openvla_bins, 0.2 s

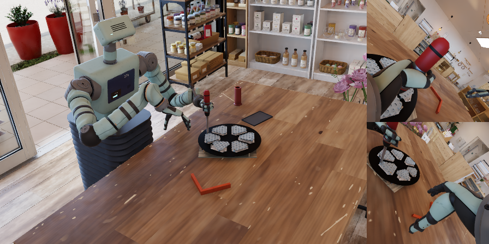R -28 24 1606, 7 88 48, 100 -5 -6, 81, tips 13 -11 103, 18 87 105, 3 89 105. L 97 -53 1783, -29 47 -83, -96 -16 24, 0, tips 29 -53 86, 17 -30 58, 4 -30 57. Base. Camera 1007, -7 -87 -48

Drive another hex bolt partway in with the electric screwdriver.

128 128 128 128 128 128 255 128 128 128 128 128 128 128 128 128 128 130 129 128 128 128 0 128 128 128 128 128 128 128 128 128 128 128 128
